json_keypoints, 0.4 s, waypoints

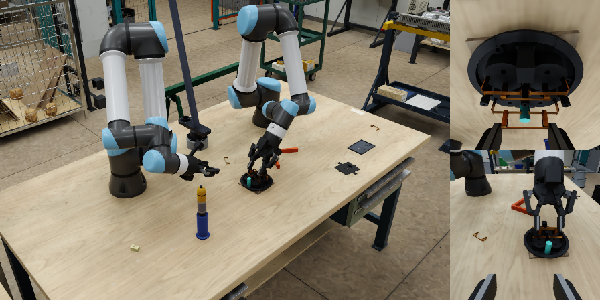R 339 -222 143, 0 88 -47, 100 -1 0, 59. L 401 -26 83, -2 -64 -77, 100 -2 -1, 49. Camera 1393 -1133 1067, -62 59 -52, 68 73 0
{"right": {"points": [338.7, -327.2, 199.7, 299.6, -221.3, 142.9, 378.7, -221.8, 142.5]}, "left": {"points": [403.6, 49.9, 175.2, 435.5, -27.3, 82.4, 366.8, -25.7, 82.9]}}

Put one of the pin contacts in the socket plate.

{"right": {"points": [338.9, -327.3, 199.5, 299.6, -221.3, 143.0, 378.7, -221.8, 142.5]}, "left": {"points": [403.8, 50.0, 166.6, 433.6, -27.1, 73.9, 369.1, -25.7, 74.4]}}
